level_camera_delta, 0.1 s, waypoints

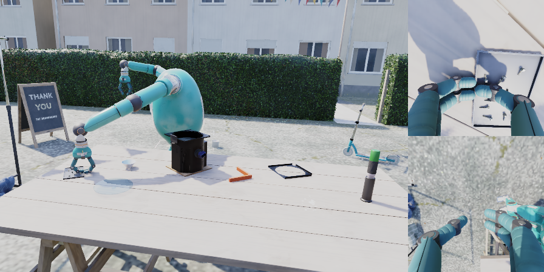R -650 290 2389, 0 100 0, 99 0 -15, 30, tips 0 -24 145, 12 23 147, -12 23 146. L -608 588 1373, -1 100 0, -92 -1 -39, 0, tips 0 7 126, 12 -8 129, -12 -8 129. Base. Camera 587, 1 26 97, 100 -3 0

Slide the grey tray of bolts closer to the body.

R499500499500501501501t500500499i500500500m500499500 L520505523501493499501t500491495i500509495m500510495 B501500500
